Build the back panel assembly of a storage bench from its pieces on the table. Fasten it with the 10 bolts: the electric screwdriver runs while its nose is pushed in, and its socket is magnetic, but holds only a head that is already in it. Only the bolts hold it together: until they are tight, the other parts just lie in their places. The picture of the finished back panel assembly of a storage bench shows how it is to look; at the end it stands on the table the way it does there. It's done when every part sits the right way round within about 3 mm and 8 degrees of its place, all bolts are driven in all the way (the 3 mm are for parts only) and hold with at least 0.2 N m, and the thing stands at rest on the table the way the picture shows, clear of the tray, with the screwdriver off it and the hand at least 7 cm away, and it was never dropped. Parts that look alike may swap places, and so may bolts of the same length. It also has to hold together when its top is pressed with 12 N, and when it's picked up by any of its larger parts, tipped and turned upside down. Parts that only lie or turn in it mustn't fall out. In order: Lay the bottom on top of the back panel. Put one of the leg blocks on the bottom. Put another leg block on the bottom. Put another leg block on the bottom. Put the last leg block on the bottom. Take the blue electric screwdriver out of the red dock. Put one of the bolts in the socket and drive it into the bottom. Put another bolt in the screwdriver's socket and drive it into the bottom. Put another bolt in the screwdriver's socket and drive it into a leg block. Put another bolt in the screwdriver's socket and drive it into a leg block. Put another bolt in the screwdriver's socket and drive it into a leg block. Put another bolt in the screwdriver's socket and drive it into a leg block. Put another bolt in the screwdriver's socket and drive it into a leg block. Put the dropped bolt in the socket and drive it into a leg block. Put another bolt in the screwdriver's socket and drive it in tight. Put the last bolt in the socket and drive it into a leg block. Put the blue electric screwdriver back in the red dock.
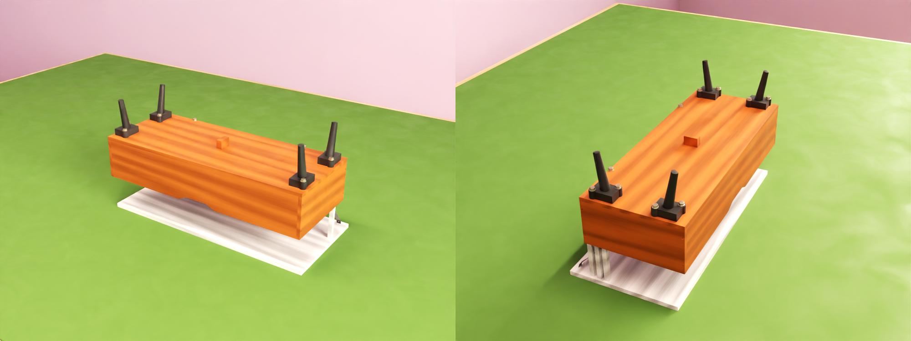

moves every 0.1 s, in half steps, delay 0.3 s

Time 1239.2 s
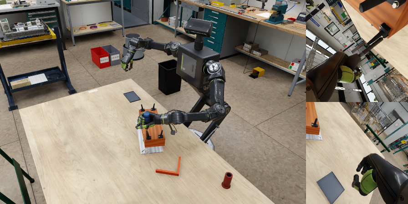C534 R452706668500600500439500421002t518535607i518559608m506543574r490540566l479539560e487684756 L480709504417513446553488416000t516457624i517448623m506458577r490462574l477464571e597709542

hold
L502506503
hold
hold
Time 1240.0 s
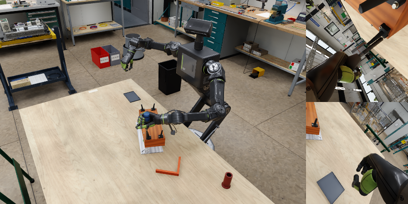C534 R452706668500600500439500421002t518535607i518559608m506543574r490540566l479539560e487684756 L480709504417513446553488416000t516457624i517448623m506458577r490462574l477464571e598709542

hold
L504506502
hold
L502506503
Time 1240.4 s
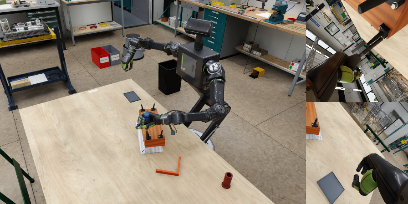C534 R452706668500600500439500421002t518535607i518559608m506543574r490540566l479539560e487684756 L480709504417513446553488416000t516457624i517448623m506458577r490462574l477464571e597709542

L502508503
hold
hold
hold
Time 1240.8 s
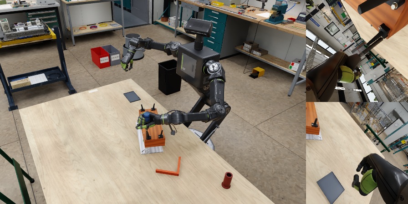C534 R452706668500600500439500421002t518535607i518559608m506543574r490540566l479539560e487684756 L480709504417513446553488416000t516457624i517448623m506458577r490462574l477464571e598709542

hold
L503508501
hold
hold
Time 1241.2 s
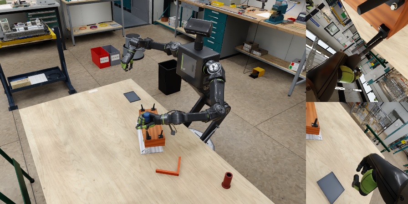C534 R452706668500600500439500421002t518535607i518559608m506543574r490540566l479539560e487684756 L480710504417513446553488416000t516457624i517448623m506458577r490462574l477464571e598709542

hold
hold
hold
L502506503
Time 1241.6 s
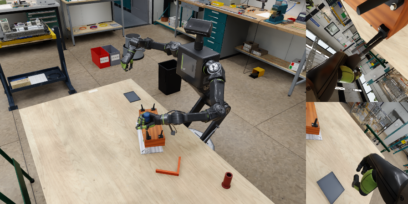C534 R452706668500600500439500421002t518535607i518559608m506543574r490540566l479539560e487684756 L480710504417513446553488416000t516457624i517448623m506458577r490462574l477464571e597709542

hold
hold
hold
L503506501
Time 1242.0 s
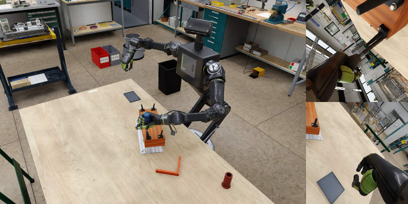C534 R452706668500600500439500421002t518535607i518559608m506543574r490540566l479539560e487684756 L480710504417513446553488416000t516457624i517448623m506458577r490462574l477464571e597709542

hold
L504508502
hold
hold
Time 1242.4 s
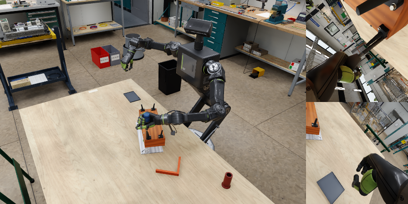C534 R452706668500600500439500421002t518535607i518559608m506543574r490540566l479539560e487684756 L480710504417513446553488416000t516457624i517448623m506458577r490462574l477464571e597709542

hold
hold
hold
hold
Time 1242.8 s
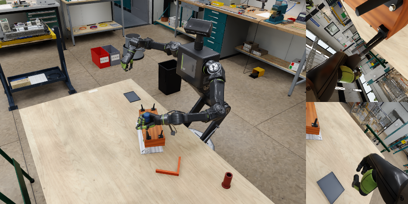C534 R452706668500600500439500421002t518535607i518559608m506543574r490540566l479539560e487684756 L480710504417513446553488416000t516457624i517448623m506458577r490462574l477464571e598709542

hold
hold
hold
hold
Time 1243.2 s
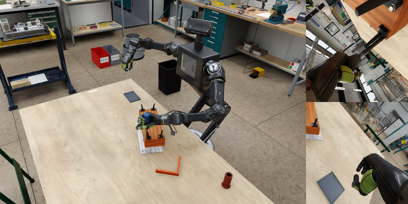C534 R452706668500600500439500421002t518535607i518559608m506543574r490540566l479539560e487684756 L480710504417513446553488416000t516457624i517448623m506458577r490462574l477464571e598709542

hold
hold
hold
hold
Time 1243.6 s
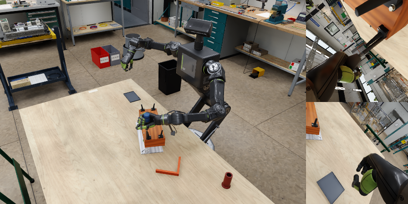C534 R452706668500600500439500421002t518535607i518559608m506543574r490540566l479539560e487684756 L480710504417513446553488416000t516457624i517448623m506458577r490462574l477464571e598709542

hold
hold
hold
hold
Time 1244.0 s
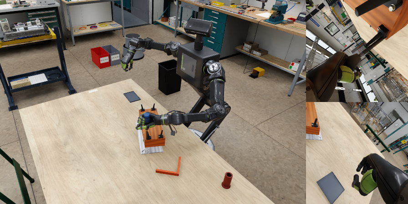C534 R452706668500600500439500421002t518535607i518559608m506543574r490540566l479539560e487684756 L480710504417513446553488416000t516457624i517448623m506458577r490462574l477464571e598709542

hold
L503508501
hold
hold
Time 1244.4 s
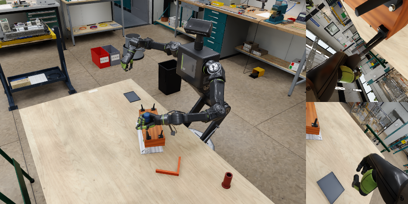C534 R452706668500600500439500421002t518535607i518559608m506543574r490540566l479539560e487684756 L480710504417513446553488416000t516457624i517448623m506458577r490462574l477464571e598709542

L504508502
hold
L501508502
Lm501500495
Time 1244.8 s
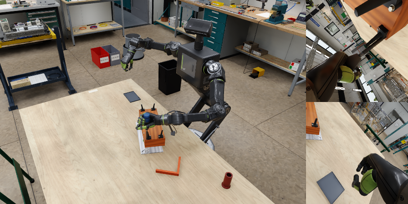C534 R452706669500600500439500421002t518535607i518559608m506543574r490540566l479539560e487684756 L480710504417513446553488416000t516457624i517448623m506458577r490462574l477464571e598710542

hold
hold
Lm500500495
hold
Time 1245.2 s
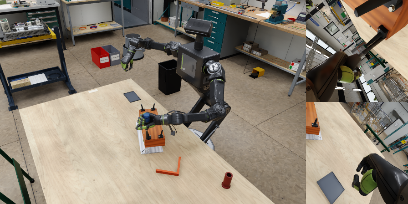C534 R452706669500600500439500421002t518535607i518559608m506543574r490540566l479539560e487684756 L480710504417513446553488416000t516457624i517448623m506458577r490462574l477464571e597710542

hold
hold
hold
hold
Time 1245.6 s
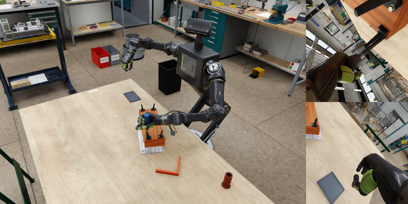C534 R452706668500600500439500421002t518535607i518559608m506543574r490540566l479539560e487684756 L480711504417514446553488416000t516457624i517448623m506459577r490462574l477464571e597709542

hold
hold
hold
hold
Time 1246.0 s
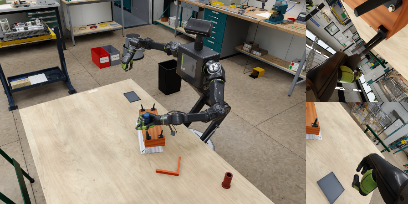C534 R452706668500600500439500421002t518535607i518559608m506543574r490540566l479539560e487684756 L480711504417514446553488416000t516457624i517448623m506459577r490462574l477464571e597709542

hold
hold
hold
hold
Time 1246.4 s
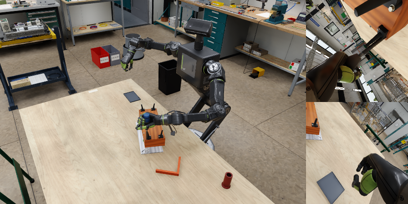C534 R452706668500600500439500421002t518535607i518559608m506543574r490540566l479539560e487684756 L480711504417514446553488416000t516457624i517448623m506459577r490462574l477464571e597709542

hold
hold
hold
hold
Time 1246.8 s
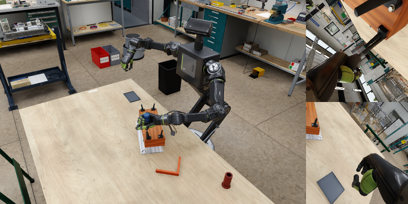C534 R452706668500600500439500421002t518535607i518559608m506543574r490540566l479539560e487684756 L480711504417514446553488416000t516457624i517448623m506459577r490462574l477464571e597709542

hold
hold
hold
hold
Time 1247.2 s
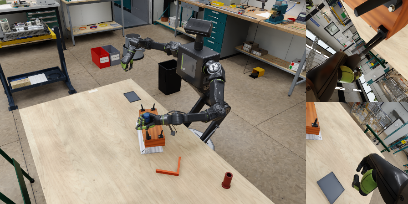C534 R452706668500600500439500421002t518535607i518559608m506543574r490540566l479539560e487684756 L480711504417514446553488416000t516457624i517448623m506459577r490462574l477464571e597709542

hold
hold
hold
hold
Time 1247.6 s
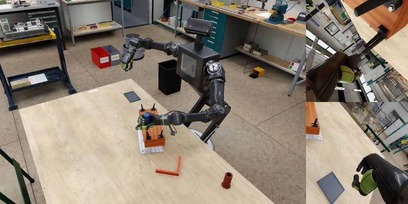C534 R452706668500600500439500421002t518535607i518559608m506543574r490540566l479539560e487684756 L480711504417514446553488416000t516457624i517448623m506459577r490462574l477464571e597709542

hold
hold
hold
hold
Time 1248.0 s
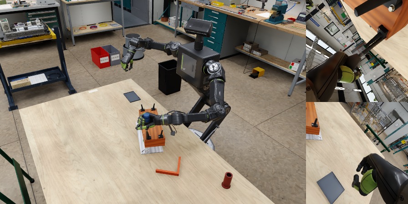C534 R452706668500600500439500421002t518535607i518559608m506543574r490540566l479539560e487684756 L480711504417514446553488416000t516457624i517448623m506459577r490462574l477464571e597709542

hold
hold
hold
hold
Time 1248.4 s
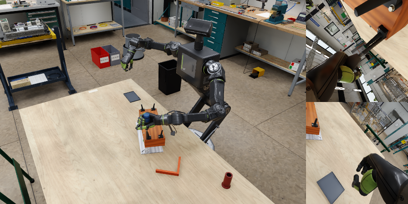C534 R452706668500600500439500421002t518535607i518559608m506543574r490540566l479539560e487684756 L480711504417514446553488416000t516457624i517448623m506459577r490462574l477464571e597709542

hold
hold
hold
hold
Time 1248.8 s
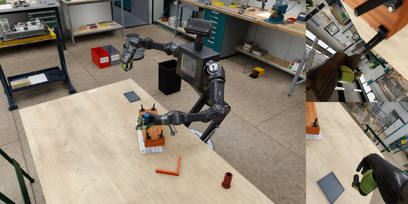C534 R452706668500600500439500421002t518535607i518559608m506543574r490540566l479539560e487684756 L480711504417514446553488416000t516457624i517448623m506459577r490462574l477464571e597709542

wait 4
L504504502
L504502502
L504500502
L503498501
L503500498504500500500
L503502493510500501500
L504504488515498502500
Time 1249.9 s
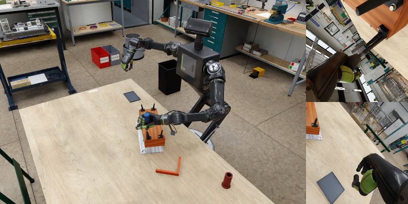C534 R451706668500600500439500421002t518535607i518559608m506543574r490540566l479539560e487684756 L480710504417513446553488416000t516457624i517448623m506459577r490462574l477464571e598709542

L504506484522498501500
L504510479526498501500
L504512476528496499500
L504512476531496500500
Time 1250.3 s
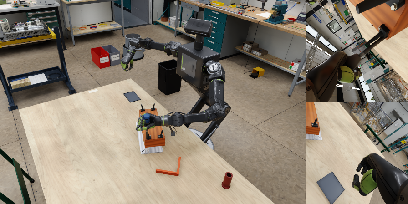C534 R452706668500600500439500421002t518535607i518559608m506543574r490540566l479539560e487684756 L480711502417517446554496416000t516457624i517448623m506459577r490462574l477464571e597709542

L505512481529496501500
L504510484525496499500
L504508488521498499500
L504504495514498501500
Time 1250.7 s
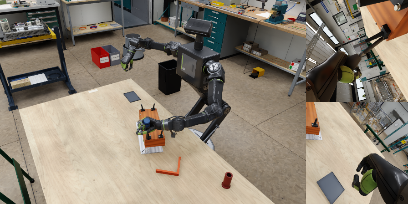C534 R452706668500600500439500421002t518535607i518559608m506543574r490540566l479539560e487684756 L480713496419528449556514418000t516457624i517448623m506459577r490462574l477464571e593709542

L502500499
L503496501503500498500
L503492501502500499500
L503488501
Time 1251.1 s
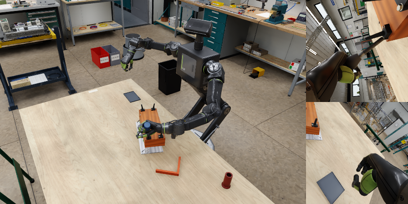C534 R452706668500600500439500421002t518535607i518559608m506543574r490540566l479539560e487683756 L481716493419534452557524421000t516457624i517448623m506459577r490462574l477464571e590708543

L503486501
L502488499
hold
hold
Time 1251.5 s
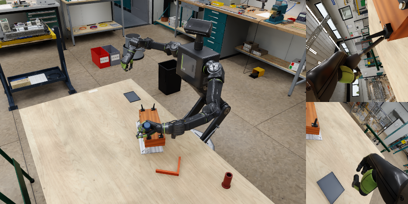C534 R452706668500600500439500421002t518535607i518559608m506543574r490540566l479539560e487683756 L481715493419535452557524421000t516457624i517448623m506459577r490462574l477464571e590708542

hold
hold
hold
hold
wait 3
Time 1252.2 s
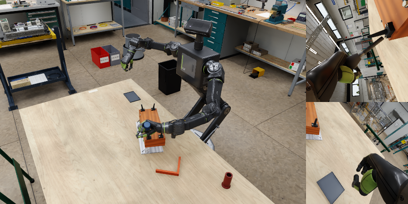C534 R452706668500600500439500421002t518535607i518559608m506543574r490540566l479539560e487683756 L481714493419535452557524422000t516457624i517448623m506459577r490462574l477464571e589707542

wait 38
L504486502
L505468501
L522456494500496500500
L550460479502492499500
L577472465502488499500
L588480460500486500500e567502494
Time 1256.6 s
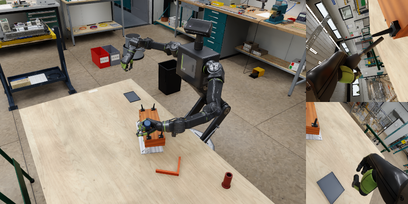C534 R451706668500600500439500421002t518535607i518559608m506543574r490540566l479539560e487683756 L481710492419534452557524422000t516457624i517448623m506459577r490462574l477464571e590706542

L592488458500486500500
L592492456502486499500
L591494454502486499500
L591496454499484498500
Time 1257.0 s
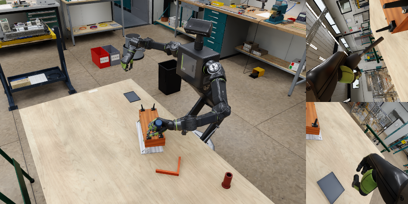C534 R452706668500600500439500421002t518535607i518559608m506543574r490540566l479539560e487683756 L498705484424534444565525428000t516457624i517448623m506459577r490462574l477464571e603705539

R501498502 L592498456499484498500
L593498457500484500500
L588498460499484498500
L589498462497482495500
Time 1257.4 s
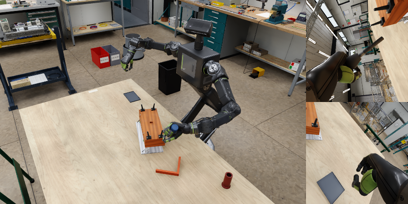C534 R452706668500600500439500421002t518535607i518559608m506543574r490540566l479539560e487683756 L519705473432535436573524436000t516457624i517448623m506459577r490462574l477464571e618703540

L589498465495480496500
L590498467492480495500
L591498468491478494500
L591496468490476492500
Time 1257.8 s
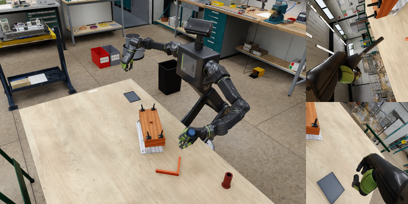C534 R452706668500600500439500421002t518535607i518559608m506543574r490540566l479539560e487683756 L542705462443534425582522447000t516457624i517448623m506459577r490462574l477464571e634699542

L589498469489476490500e545488520
L586498471488476488500
L584500472488474488500
L580498474488474488500
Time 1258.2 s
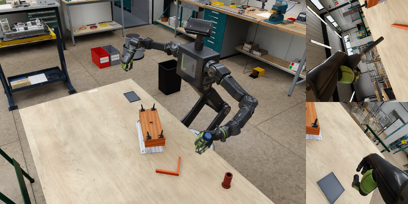C534 R452706668500600500439500421002t518535607i518559608m506543574r490540566l479539560e487684756 L560706455456530416590515458000t516457624i517448623m506459577r490462574l477464571e643695545

L577502477487474487500
L577504477486472485500
L575508478486472485500
L571512478486472485500
